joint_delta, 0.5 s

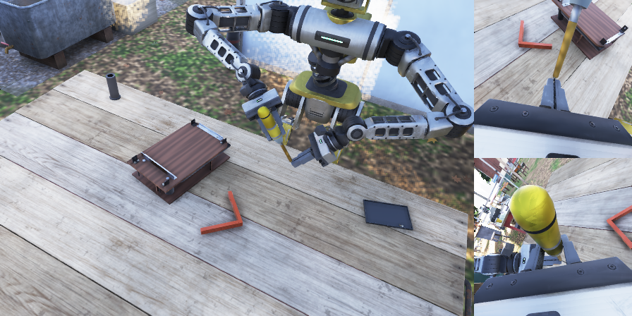R joints 96 48 -105 115 58 -21 70, 501 -30 258, 51 71 -48, 51 -70 -50, 33. L joints 69 47 -89 113 -118 35 13, 458 40 136, 37 -64 -68, -86 -50 0, 2. Torso joints 407. Base. Camera 1273 182 921, -66 -28 -70, -44 90 6

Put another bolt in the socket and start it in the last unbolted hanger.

R498500501501497500502490 L509494508504506509505498 B500500500
